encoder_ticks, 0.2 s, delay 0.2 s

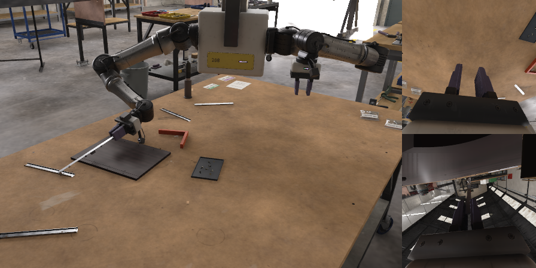R joints 35 66 -73 120 -20 -81 -74, 483 -405 73, 83 -47 -30, 49 87 0, 10. L joints 85 61 -69 121 96 -105 60, 430 291 292, 0 0 -100, 0 -100 0, 29. Torso joints 287. Base. Camera 1714 147 705, -89 -15 -43, -17 98 2
2448,2798,1216,3413,1820,1123,1207,10,3013,2741,1259,3422,3144,851,2734,29,287,0,0,2048

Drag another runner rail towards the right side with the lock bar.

2452,2819,1226,3465,1836,1094,1189,0,3013,2741,1259,3423,3144,851,2734,29,287,0,0,2048
